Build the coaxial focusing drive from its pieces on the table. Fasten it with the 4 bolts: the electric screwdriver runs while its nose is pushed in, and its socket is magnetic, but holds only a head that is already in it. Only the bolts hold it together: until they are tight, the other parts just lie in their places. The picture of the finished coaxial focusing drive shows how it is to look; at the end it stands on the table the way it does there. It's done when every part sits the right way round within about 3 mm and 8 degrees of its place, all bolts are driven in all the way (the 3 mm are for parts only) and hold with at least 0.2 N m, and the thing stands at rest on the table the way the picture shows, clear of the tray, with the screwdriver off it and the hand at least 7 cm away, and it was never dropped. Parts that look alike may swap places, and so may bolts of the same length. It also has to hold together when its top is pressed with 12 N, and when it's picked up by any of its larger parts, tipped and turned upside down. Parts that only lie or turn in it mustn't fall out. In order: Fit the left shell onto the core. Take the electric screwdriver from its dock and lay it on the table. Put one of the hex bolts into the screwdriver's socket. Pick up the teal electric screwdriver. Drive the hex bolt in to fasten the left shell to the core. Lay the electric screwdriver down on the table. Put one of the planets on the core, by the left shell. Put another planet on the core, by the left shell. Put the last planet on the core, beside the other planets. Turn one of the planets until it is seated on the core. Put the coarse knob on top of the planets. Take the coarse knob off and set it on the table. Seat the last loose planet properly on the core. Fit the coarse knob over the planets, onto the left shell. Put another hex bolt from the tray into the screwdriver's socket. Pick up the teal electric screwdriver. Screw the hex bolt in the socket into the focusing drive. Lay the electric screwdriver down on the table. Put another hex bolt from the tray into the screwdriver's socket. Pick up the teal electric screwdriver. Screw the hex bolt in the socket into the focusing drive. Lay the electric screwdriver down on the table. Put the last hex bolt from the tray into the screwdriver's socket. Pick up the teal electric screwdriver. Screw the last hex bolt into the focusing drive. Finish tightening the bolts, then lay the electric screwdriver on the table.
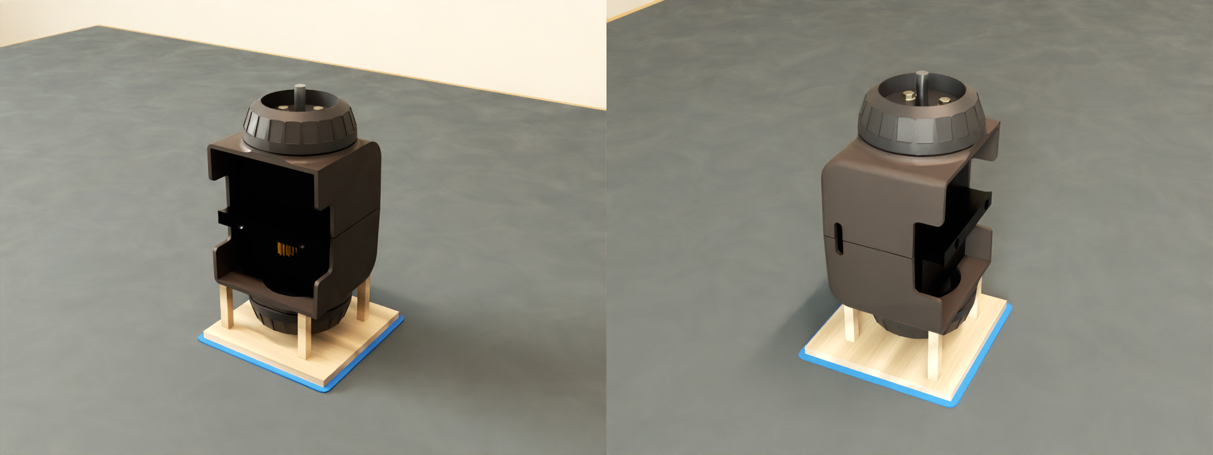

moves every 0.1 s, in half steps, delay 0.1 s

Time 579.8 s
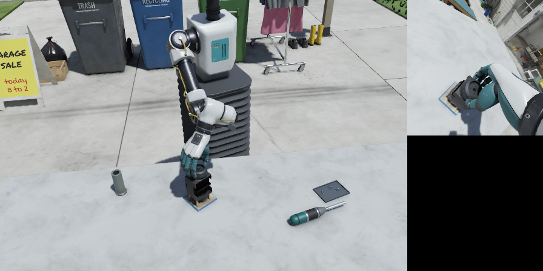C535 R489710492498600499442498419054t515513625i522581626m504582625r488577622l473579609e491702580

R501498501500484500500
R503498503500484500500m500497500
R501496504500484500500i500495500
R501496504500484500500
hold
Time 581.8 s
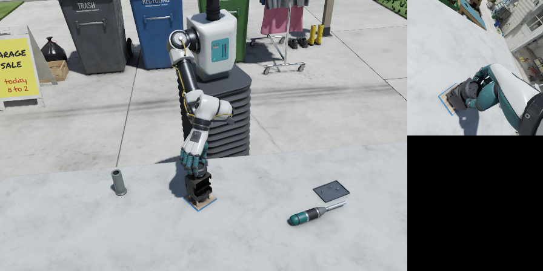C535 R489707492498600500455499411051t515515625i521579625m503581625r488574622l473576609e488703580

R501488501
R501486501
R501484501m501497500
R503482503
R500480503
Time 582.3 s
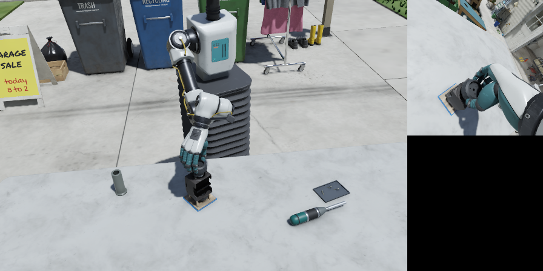C535 R489705492498600500455499411051t514514625i521579625m504580625r488574622l473576609e489702579

R501480504m500497500
R500484503t501508499
hold
hold
hold
hold
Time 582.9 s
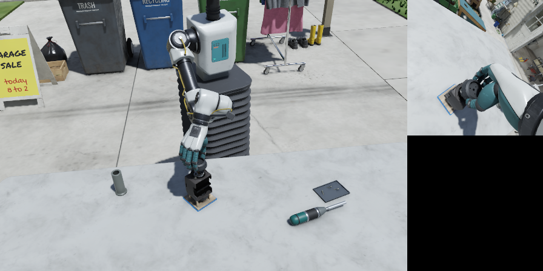C535 R489702492498600500455499411051t515514624i521579625m504580626r488574622l473576609e489701578

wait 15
Rt500508499
hold
hold
hold
hold
hold
hold
hold
hold
hold
hold
hold
Rt501508499i500495499
hold
hold
Ri500495500
hold
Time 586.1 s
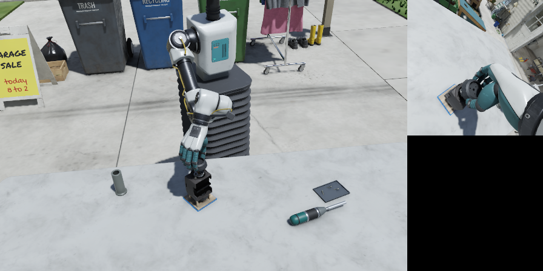C535 R489702492498600500455499411051t515514624i521579625m504580626r488574622l473576609e489701578

hold
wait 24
R503494503
R500482503m499497499
R493472504
R477470508499502499500m500497499
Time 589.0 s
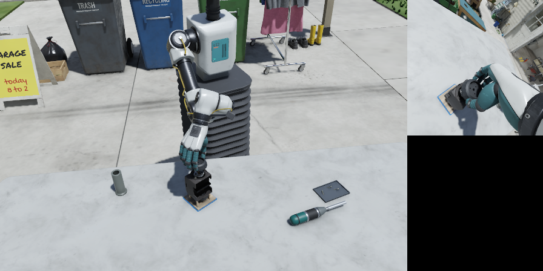C535 R489702492498600500455499411051t515515624i521579625m504580626r488574622l473576609e489700578

R460480515
R443500520499504499500
R434520526
R428546531
R426564538497502500500
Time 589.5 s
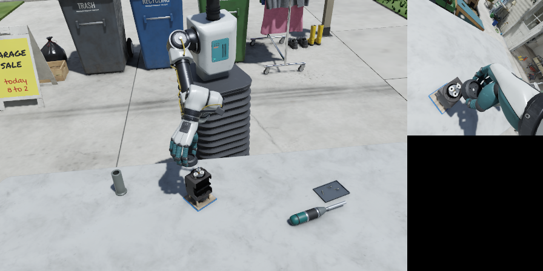C535 R479700495499600499453499412050t515514624i521579625m503580625r488574622l473576609e481703578

R430578542
R436586545
R446592544500498500500
R454596542
R464594538500496500500
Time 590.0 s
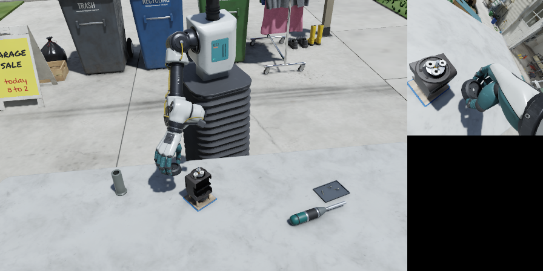C535 R463719504499600498453498412050t515514624i521579625m503580625r488574622l473576609e459715592

R472588531
R482570522500498500500
R491556514
R497540506
R500532503
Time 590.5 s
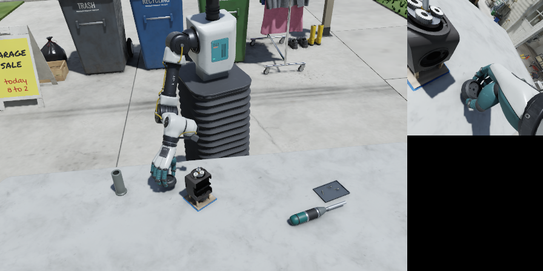C535 R456739510499600498455498411050t515514624i521579625m503580625r488574622l473576609e448720606

R500518503
R500506503
hold
Rt500508500
hold
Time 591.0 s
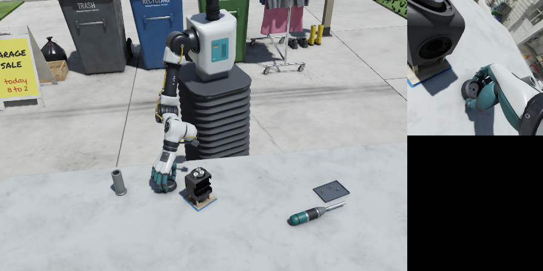C535 R456744511499600498455498411050t515514624i521579625m503580625r488574622l473576609e448721608

hold
Rt500508499
hold
R501498501
R503502503
R503504503
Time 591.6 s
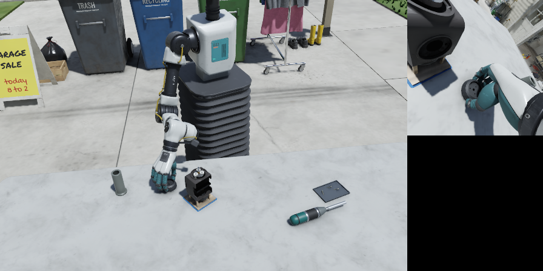C535 R456744510499600498455498411051t515514624i521579625m503580625r488574622l473576609e448721608

hold
R501502501
R501502501
R500502503
R500502503
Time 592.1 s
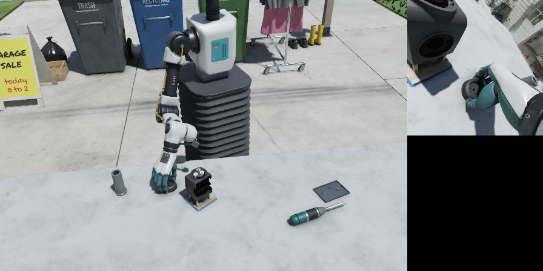C535 R456745510499600498455498411051t514514624i521579625m503580625r488574622l473576609e448721608

R501496501
hold
hold
hold
hold
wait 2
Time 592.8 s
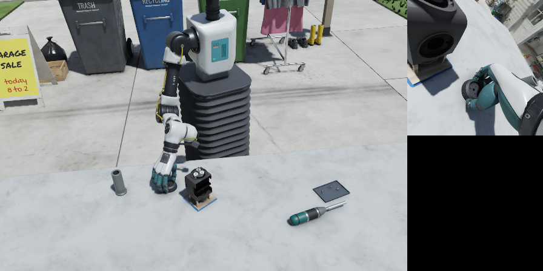C535 R456745510499600498455498411051t515514624i521579625m503580625r488574622l473576609e449721608

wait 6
Rt501508499
hold
Rt501507499m500498500
R500496503t500503500i500498500m500499500
Rt500499500i500501500m500501500
Rt500497500i500503500m500503500r500503500l500503500
Rt500496500i500505500m500505500r500505500l500505500
Rt500487500i500512500m500512500r500518500l500517499
Rt500489500i500510500m500509500r500515500l500513499
Rr500512499
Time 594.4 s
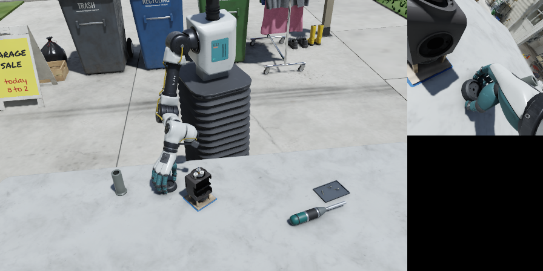C535 R456745511499600498455498411069t514505624i521589626m503590626r488586622l472589609e448721608

Rm501501500l500502499
Rt501500500
hold
R503486503
R503470503t500503500i500498500m500498500r500497500l500498501
R503446497500496500500t500513500i500489500m500488500r500487500l500488501
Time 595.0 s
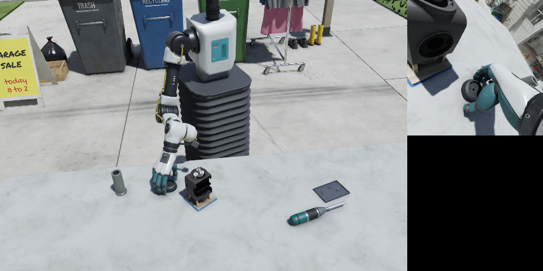C535 R456745511499600498455498411076t515501624i521592626m504592625r488593621l473591609e448721608

R506428489500494500500i500488500
R511414474500486500500t500512500i500489500m500488500r500488500l500491499
R519412458500480500500t500510500i500488500m500488500r500488500l499492499
R528416439501472501500t500510500i500488500m500488500r500488500l500490500
R534430425503468500500t500509500i500488500m500488500r500489500l500495500
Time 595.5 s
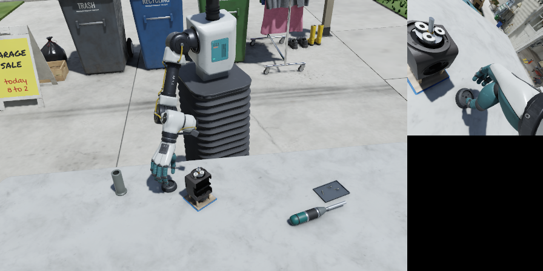C535 R458729506499600498462498407045t515517624i521577626m504576626r488577621l473576609e448717599

R540448414501462499500t500509500i500494500m500494500r500495500l500495500
R539470410500460500500t500503500i500496500m500496500r500497500
R539494412500460500500t500504500
R537514417500464500500t500503499i499497499m500498499
R530536429499470499500t500502500i500499500m500500499
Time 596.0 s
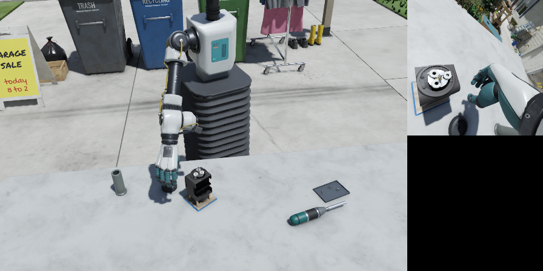C535 R466719486499600500491500400023t515527624i521565626m504565626r488566621l472568609e458706581

R524550440499474499500
R516550458497480500500i500501500m500501500
R512538472497486500500
R508522485
R504508496
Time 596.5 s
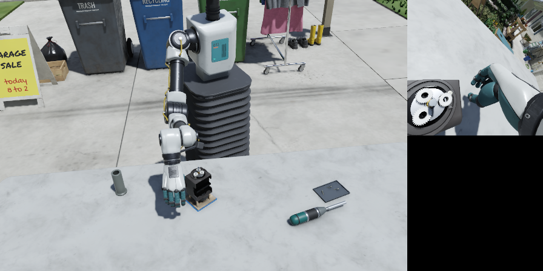C535 R472729472500600500512500401021t515529624i521564625m504565625r488566621l472568609e464700574

R501498501500500500500
hold
hold
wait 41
Rt500496501i500506502m500497498r500499500
Rt499483502i498519503m501485486r501488493l502495498
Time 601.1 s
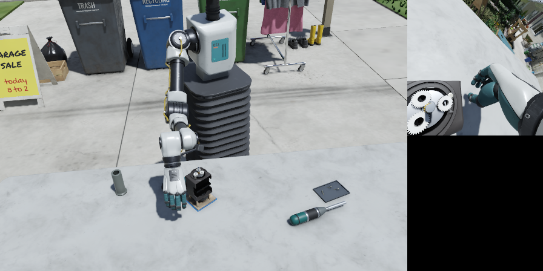C535 R472731471500600500513500401021t515529624i521565625m504565625r488566621l472568609e464699573

Rt500470501i496531501m501478467r502477476l506479487
Rt501468498i495532496m501483461r502476457l507471468
Rt500475496i496521495m501494470r502487457l504480458
Rt500486497m501501483r501497475l501493467
Rm501501492r500503490l500501483
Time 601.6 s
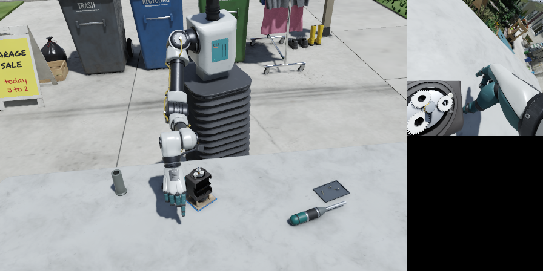C535 R472731471500600500513500401063t515494624i516602625m506542583r490538579l479538577e464699573

Ri500501500r500501496l500500495
Rm500500498r500501496l500501498
Rr500500498
Rr500500499
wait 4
Rt500502501i500496501
R504484507500496500500t500512502i500483499
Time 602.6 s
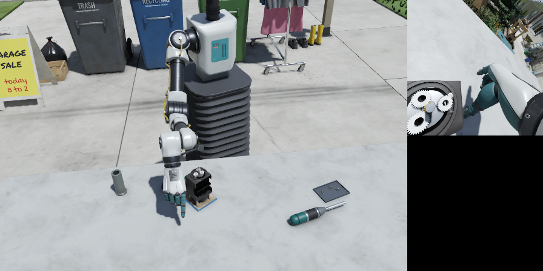C535 R472731471500600500513500401072t515487623i515606624m506544574r490540567l479539560e464699573

R508468512500490500500t500511501i500483498
R513442520499480501500t500512500i500486492
R519422529499472501500t500509495i501487484
R524412538500464500500t500511489i501489486
R527414541501460499500t501512484i501491492
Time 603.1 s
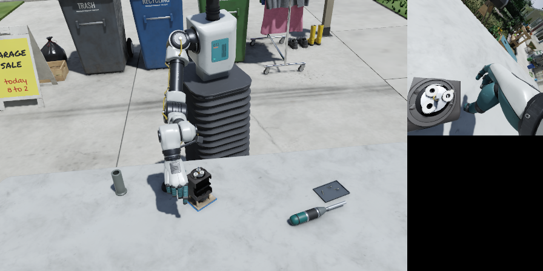C535 R474722474500600500524500403044t515503624i516581616m506544574r490540567l479539560e463699573

R528422542501458499500t501511486i501491498
R529432541500458500500t501512492i501495500
R529446541500458500500t501510497i501495500
R529460541500458500500t500507500i500499500
R525478536501464499500t500502499i501494498m500500499r500500498l500500499
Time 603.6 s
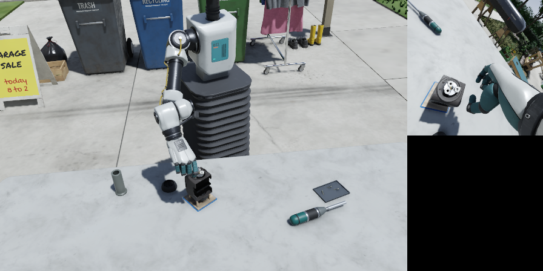C535 R481705483499600499554500416019t517522606i517569608m506544574r490540567l479539560e459696571

R520492528501472499500t500508497i502489495m500500497r500500497l500500497
R512508519501482499500t501515494i503482492m500500497l501500497
R508520512500490500500t501515495i502485494m500500497r500500497
R503518506t500495503i498508505m500499500r500500499l501500500
R503508503t500491505m500500502r500500502l500500502
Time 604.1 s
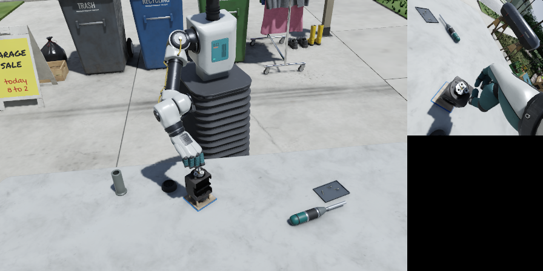C535 R485705489500600500570500429000t518538602i520551601m506544571r490540563l479539557e457697572

Rm500500503
hold
Rm500500502r500500501l500500501
hold
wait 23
R500506503
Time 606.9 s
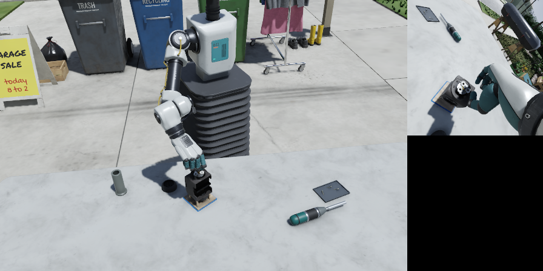C535 R485707489500600500571500429011t518529607i517565608m506543574r491540566l479539559e457698573

R500520503
R501532501
R503534500501500499500
R501530501
R501524501
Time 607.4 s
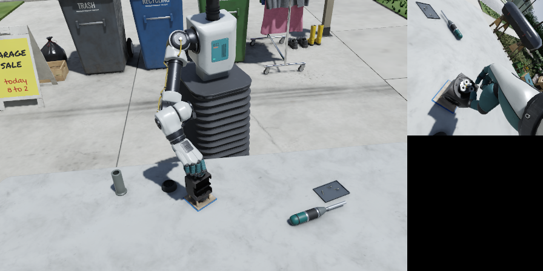C535 R485713489500600500571500429011t518529607i517565608m506543574r491540566l479539559e457699574

R501514504
R503504503
hold
hold
hold
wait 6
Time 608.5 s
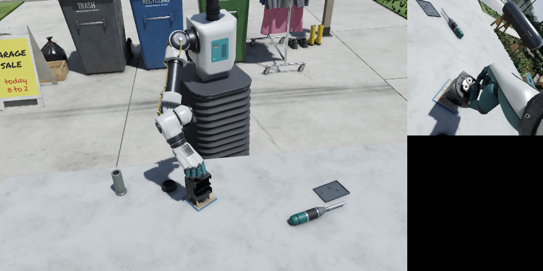C535 R485716489500600500571500429011t518529607i517565608m506543574r491540566l479539559e457701575

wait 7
Rt500501500i500499500
Rt500504499i501497499m500500498r500500499l500500499
Rt500504498i501496498m500500497r500500497l500500497
Rm500500497
Ri500499500m500500497r500500497l501500497
Rt500501500i500499500m500500497r500500497l501501498
Rt500501500i500499500m500500497l500501498
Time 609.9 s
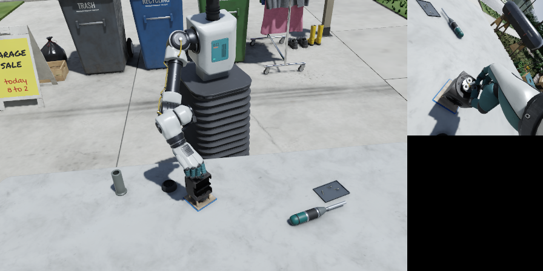C535 R485716489500600500571500429005t518533605i518562607m506543570r491540562l479539556e457701575

Rt500502500i500498500m500500497r499501498l500501498
Ri500498500m500500497r499501498
Rt500502500i500498500m500501498
R500496503t500503500i500498500r500501499l500500499
Ri500497499r500501499
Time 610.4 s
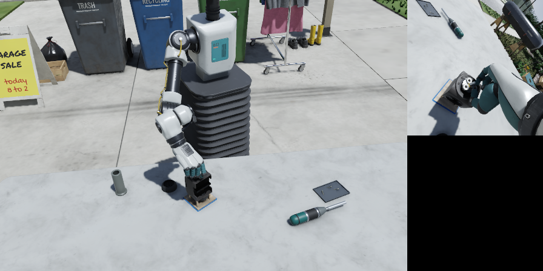C535 R485716489501600500571500429004t517534606i518560607m506544566r490541559l479541553e457701575

hold
hold
hold
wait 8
R500496503499500501500
R501496504
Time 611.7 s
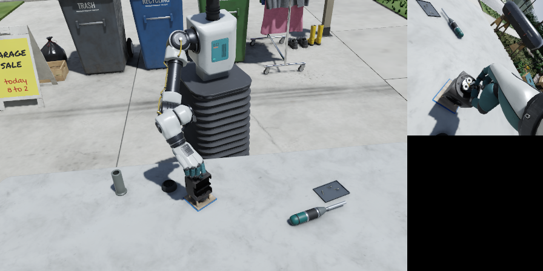C535 R485716489500600500571500429003t517534606i518561607m506544566r490542558l478541553e457701575

Rt500503499
hold
hold
hold
hold
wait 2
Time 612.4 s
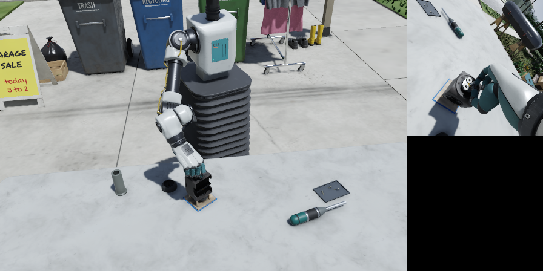C535 R485716489500600500571500429003t517534606i518561607m506544566r490542558l478541553e457701576

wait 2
R501496504
hold
R503496506
hold
R506496503
hold
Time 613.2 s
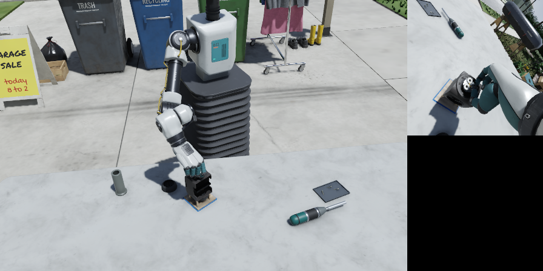C535 R485716489500600500571500429003t517534606i518560607m506544566r490542558l478541553e457701576

R503496503
hold
hold
hold
hold
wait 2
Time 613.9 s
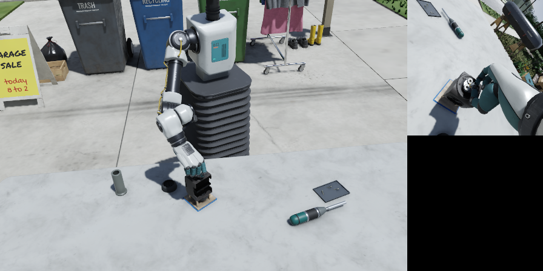C535 R485716489500600500571500429003t517534606i518560607m506544566r490542558l478541553e457701576

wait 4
R503496503t501503498
R503496503501502501500
hold
R503496503
R503496506
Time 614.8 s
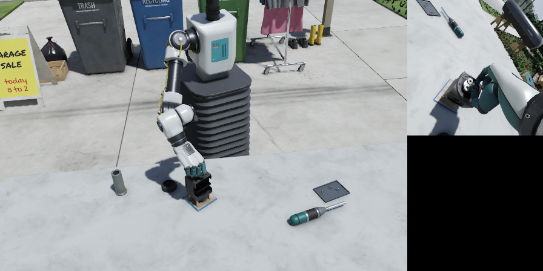C535 R485716489499600501570501429003t518534606i518560607m506544566r490542558l478541553e458701576

hold
hold
hold
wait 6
Rt500503499
R503496503499498499500t500501500i500499500
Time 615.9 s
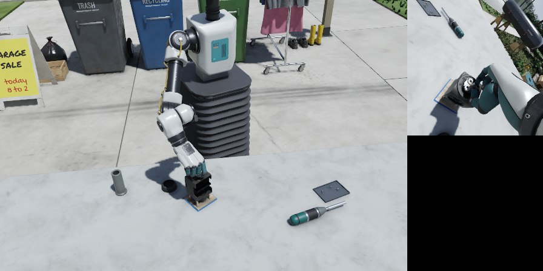C535 R486716490499600501570501429003t518534606i518560607m506544566r490542558l478541553e458701576

R501496501t500499500i500501500
R496496498t501496501i500503500
R488496492
R481498491t500498500m500499503r500500502l500500502
R478498493t500499499i500501500m500499505r500499505l500500503
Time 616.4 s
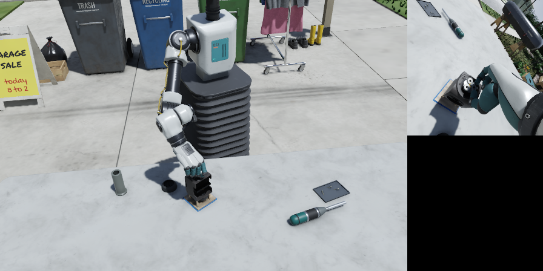C535 R485716489500600500571500429008t518531607i518563607m506544566r490542558l478541553e457701576

R476498503m500500506l500499503
R477498510t500499500m500500505r500499505l500500503
R487498515r500500502l500500502
R497498514m500500502r500500502
R504498510l500500501
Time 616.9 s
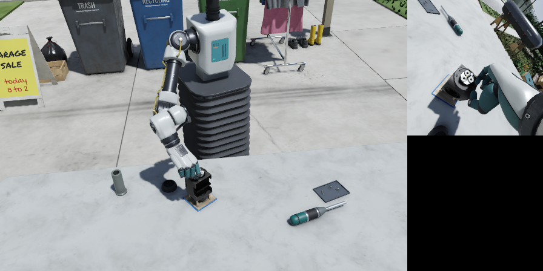C535 R480716489500600500571500429009t518530606i518564607m506543573r490540565l478540557e452700576

R507496507r500500501
R507496505l501499502
R506496503
hold
R501496504
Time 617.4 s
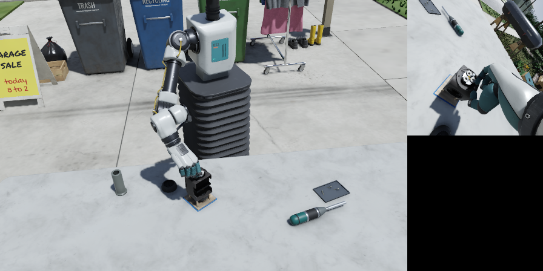C535 R480716490500600500571500429009t518530606i518564607m506543574r490540566l479539559e452701577

Ri499501500
R501496501i499501501
R500498497
R497496497
R496496498
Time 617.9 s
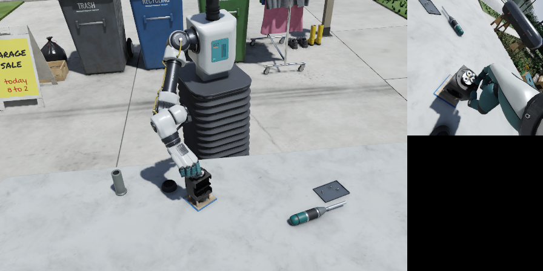C535 R480716490500600500571500429009t518530606i517564608m506543574r490540566l479539560e452701577

hold
hold
hold
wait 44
R501482501
R501466501
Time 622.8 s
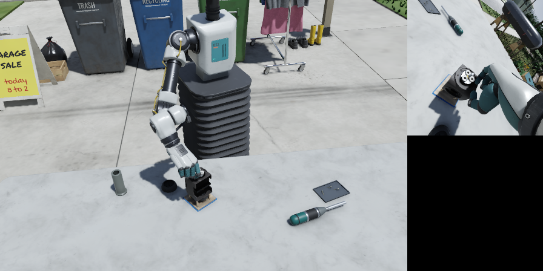C535 R480716489500600500571500429009t518530606i517565608m506543574r490540566l479539560e452701577

R503454503499504499500
R503454506500508497500
R504464510500518494500
R505474512500526494500
R508488514500532492500
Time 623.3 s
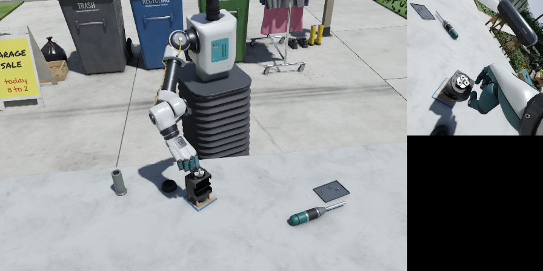C535 R480708490503600500565498424009t518530606i517565608m506543574r490540566l479539560e451699575

R509494513500536489500
R511496515500538489500
R509498516500540489500
R511498517500540489500
R509498516500540489500
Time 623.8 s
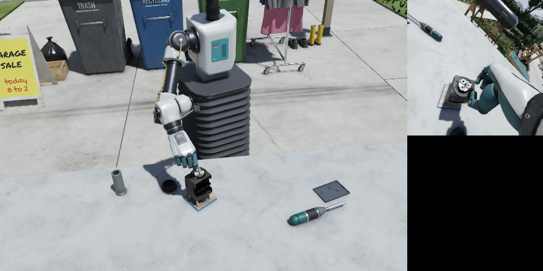C535 R482707493510599499542495409009t518530606i517565608m506543574r490540566l479539560e452704580

R509496516500540489500
R509496516500540489500
R509496516500540489500
R511496517500540489500
R511496517500540489500
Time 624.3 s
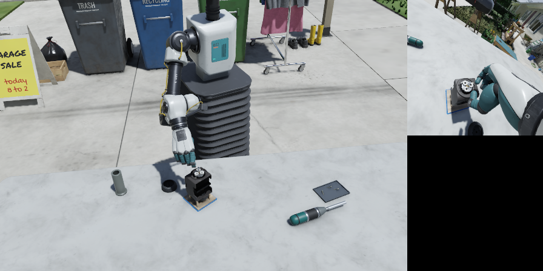C535 R485707496520598494506492400009t518530606i517565608m506543574r490540566l479539560e457710585

R511498517502538490500
R509498516502538490500
R509496516500538489500
R511496517500540489500
R512496516500540489500
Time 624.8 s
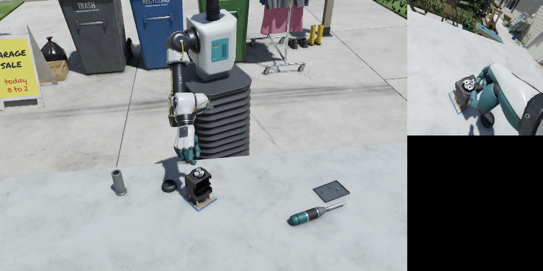C535 R487707499526596487473494404009t518530606i517565608m506543574r490540566l479539560e466714589

R512496516500540489500
R511496515502538490500
R508496514502534490500
R508498512502528493500
R505504509500518494500
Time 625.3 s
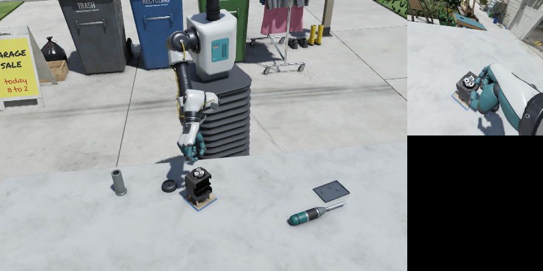C535 R489707502529593479444499417009t518530606i517565608m506543574r490540566l479539560e478715592

R505510506500510497500
R501510504
R501504504
hold
hold
